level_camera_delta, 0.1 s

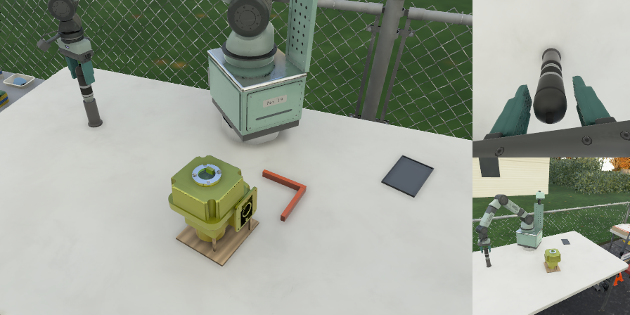R -478 633 1141, 0 100 -1, -82 0 57, 56. Camera 810, 0 65 76, 100 0 0

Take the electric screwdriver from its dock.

R500517500500500500500
